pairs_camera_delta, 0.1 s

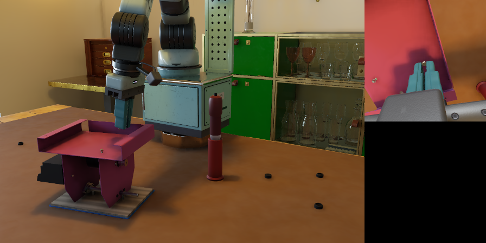R -146 2 902, -13 94 32, 45 -24 86, 6. Camera 417, -2 -97 -26

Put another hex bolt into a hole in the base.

position x=+1 y=+3 z=+2 rotation rx=-0.1 ry=+0.5 rz=+0.1 grip=-6
